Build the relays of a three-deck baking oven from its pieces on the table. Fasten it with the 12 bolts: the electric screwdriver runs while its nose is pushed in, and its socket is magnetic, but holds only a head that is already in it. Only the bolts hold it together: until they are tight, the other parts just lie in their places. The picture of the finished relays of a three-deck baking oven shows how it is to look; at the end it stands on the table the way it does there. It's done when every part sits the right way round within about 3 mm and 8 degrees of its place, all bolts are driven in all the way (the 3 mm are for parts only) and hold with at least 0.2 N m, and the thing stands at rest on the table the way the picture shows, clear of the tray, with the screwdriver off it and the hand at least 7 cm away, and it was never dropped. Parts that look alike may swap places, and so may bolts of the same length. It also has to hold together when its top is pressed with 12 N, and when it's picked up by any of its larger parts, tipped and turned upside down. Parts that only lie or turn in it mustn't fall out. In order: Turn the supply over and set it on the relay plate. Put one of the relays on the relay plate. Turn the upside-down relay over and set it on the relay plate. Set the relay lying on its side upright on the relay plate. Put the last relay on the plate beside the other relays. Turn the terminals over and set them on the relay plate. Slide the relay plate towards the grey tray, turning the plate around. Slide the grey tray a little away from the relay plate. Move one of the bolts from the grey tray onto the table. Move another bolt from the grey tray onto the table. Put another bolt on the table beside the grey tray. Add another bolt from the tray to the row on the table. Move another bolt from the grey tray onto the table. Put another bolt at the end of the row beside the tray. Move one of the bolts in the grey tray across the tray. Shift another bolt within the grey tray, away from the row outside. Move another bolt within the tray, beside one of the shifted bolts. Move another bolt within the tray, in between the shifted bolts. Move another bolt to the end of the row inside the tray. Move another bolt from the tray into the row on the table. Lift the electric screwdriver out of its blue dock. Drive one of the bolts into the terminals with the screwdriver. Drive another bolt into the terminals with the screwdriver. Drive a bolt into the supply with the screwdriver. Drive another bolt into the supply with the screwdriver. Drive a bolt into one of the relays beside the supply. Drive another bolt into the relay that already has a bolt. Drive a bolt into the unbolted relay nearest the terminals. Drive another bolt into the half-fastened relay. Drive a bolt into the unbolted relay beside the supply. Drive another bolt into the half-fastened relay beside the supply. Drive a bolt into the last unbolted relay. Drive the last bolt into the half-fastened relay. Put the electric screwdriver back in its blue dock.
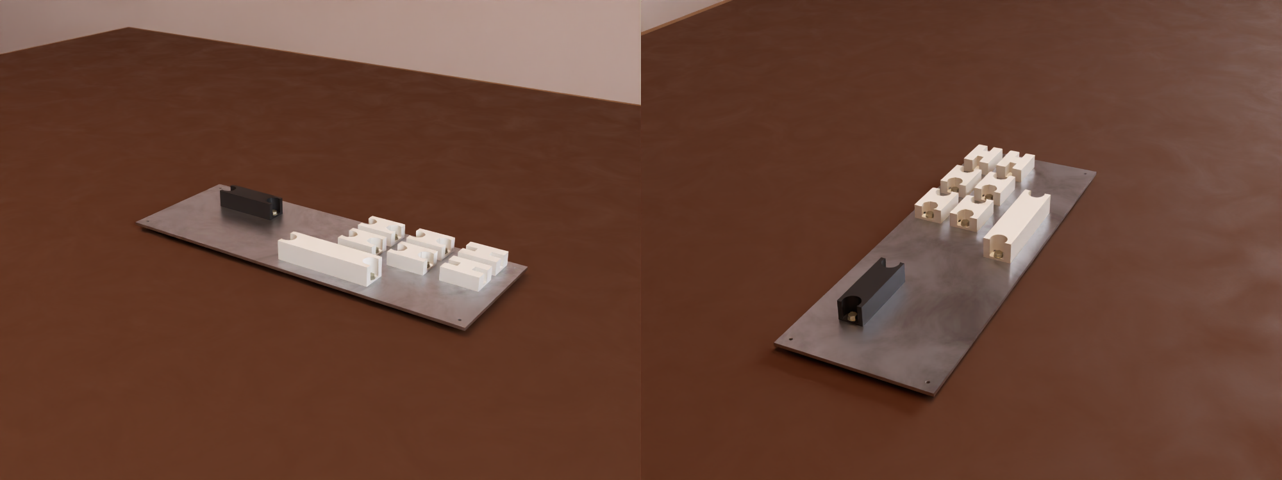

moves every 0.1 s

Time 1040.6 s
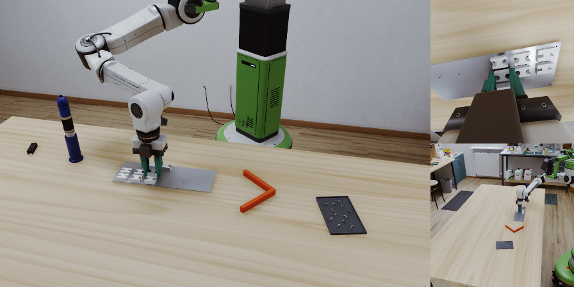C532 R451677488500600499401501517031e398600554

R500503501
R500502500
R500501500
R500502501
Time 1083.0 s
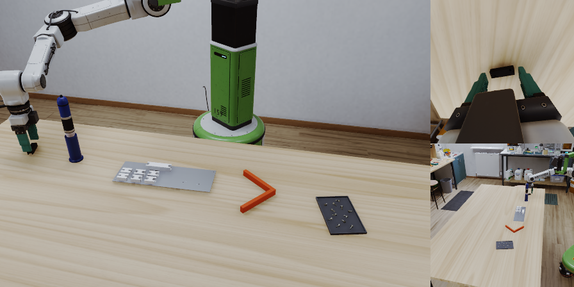C532 R337675528500600500511500401069e353593609

R500497500
R500494500500503500500
R500492500500507500500
R500493500500514500500
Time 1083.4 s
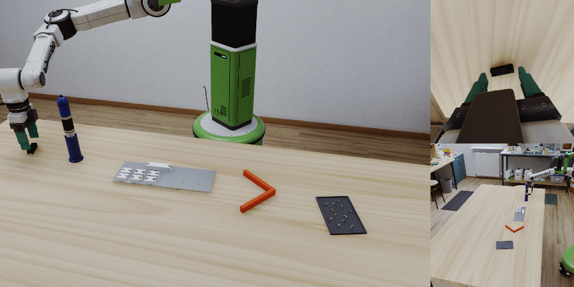C532 R337673528500600500503500400069e353592609

R500494500500521501500
R500496500500527500500
R500498500500531500500e500501501
R500500501500534500500
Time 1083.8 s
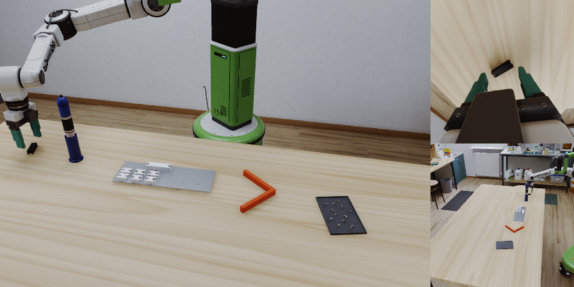C532 R337672528500600500463500407069e353592610

R500500501500535500500
R500500500500535500500e501503501
R500500499500535500500
R501500499500534500500
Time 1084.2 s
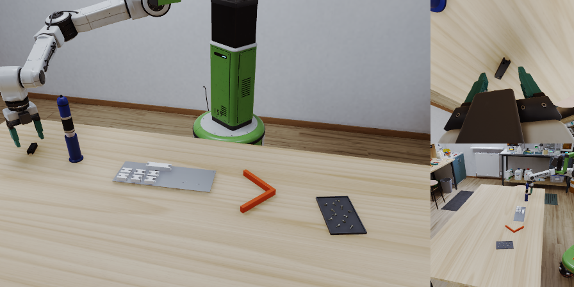C532 R337672528500600500422500437069e353594610

R500501500500534500500
R500500500500535500500e501504500
R500500501500535500500
R500501501500535500500
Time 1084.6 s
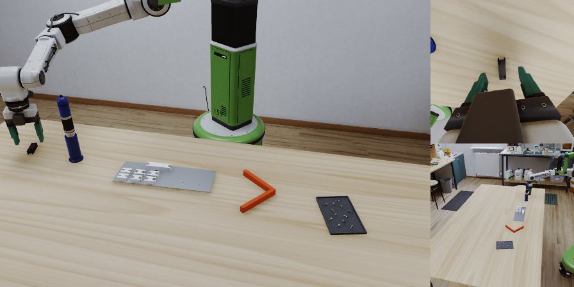C532 R337672528500600500401500483069e354596611

R500502501500535500500e502505501
R500501500500534500500
R501500500500534500500
R501501500500535500500
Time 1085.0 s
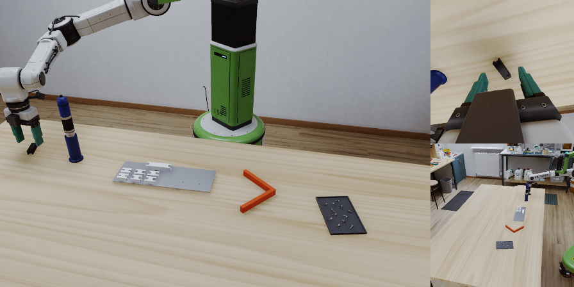C532 R337673528500600500406500533069e355599611

R500499500500535500500e501504500
R500500500500535500500
R500500500500534500500
R500501500500534500500e502506500
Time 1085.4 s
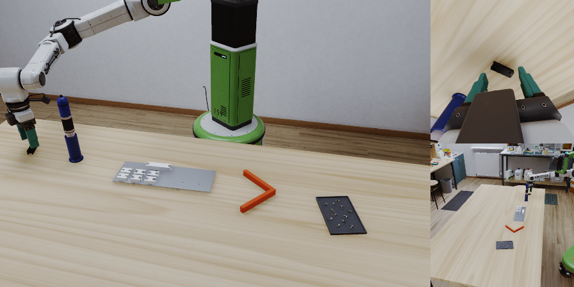C532 R337673528500600500434500575069e356602611

R499501500500535500500
R500502500500533500500
R501503500500530500500
R500503500500525500500e501505500
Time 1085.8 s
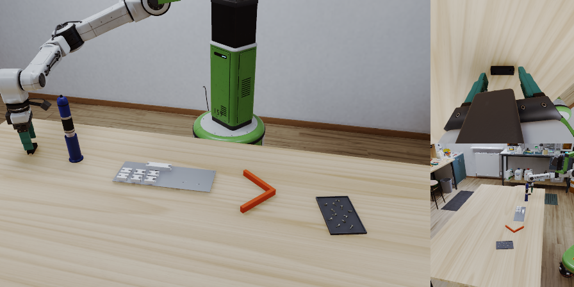C532 R337674528500600500475500597069e357605611

R500504500500519500500
R500503500500511500500
R501502500500505500500
R501502500
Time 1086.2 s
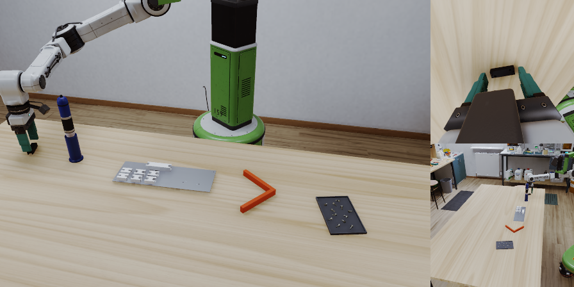C532 R337675528500600500489500599069e357606611

hold
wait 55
R500499500
R500498500
R500496500
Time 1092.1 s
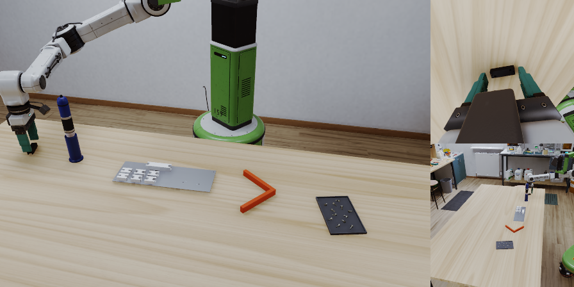C532 R337675528500600500489500599069e357606611

R500494500500496500500
R501492500500492500500
R501493501500485500500
R500494501500478500500
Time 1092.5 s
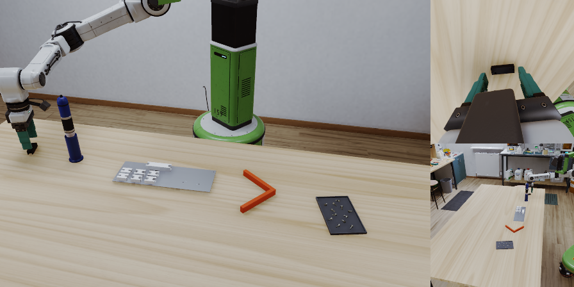C532 R337673528500600500477500597069e356605611

R500496500500472500500e497490500
R500498500500468500500
R500499500500466500500
R500500500500465500500
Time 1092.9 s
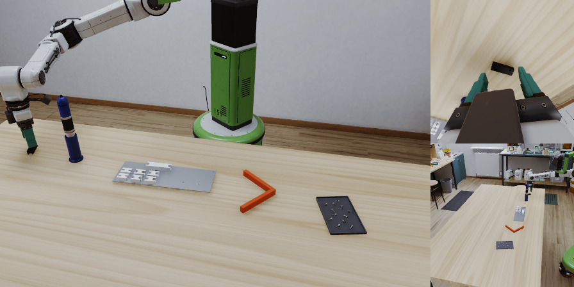C532 R337672528500600500437500578069e355602611

R500499500500465500500e497492500
R500500501500465500500
R500500501500465500500
R500500500500465500500e499493499
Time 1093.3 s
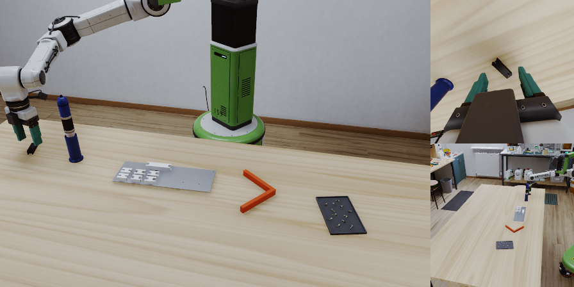C532 R337672528500600500407500537069e355599611

R500500500500466500500
R500501500500466500500
R500501500500465500500
R500500500500465500500e498493499
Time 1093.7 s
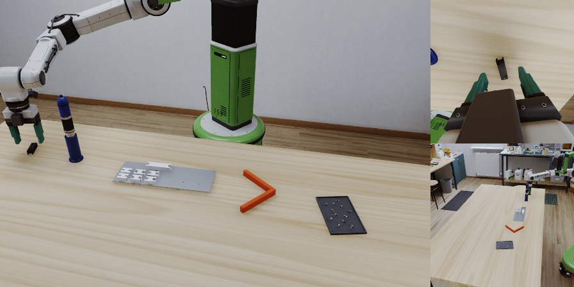C532 R337672528500600500401500487069e354597611

R500500500500465500500
R501500499500465500500
R501500499500465500500
R500501500500466500500e499494499
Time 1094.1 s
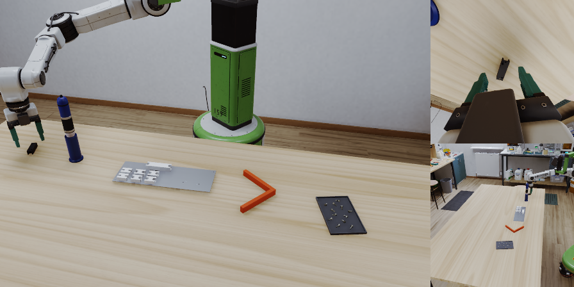C532 R337672528500600500420500440069e354595610

R500501501500466500500
R500501500500465500500
R500500500500465500500
R500500500500466500500e499494499
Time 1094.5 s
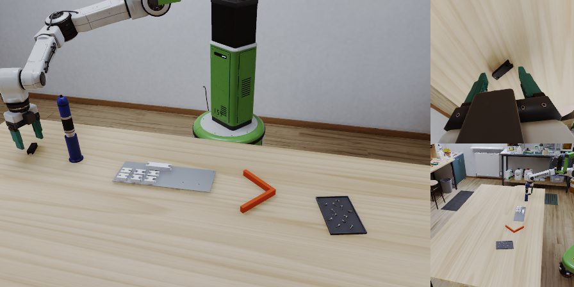C532 R337673528500600500460500408069e353594610

R500501500500468500500
R500502500500470500500
R500503500500476500500
R500504501500483500500
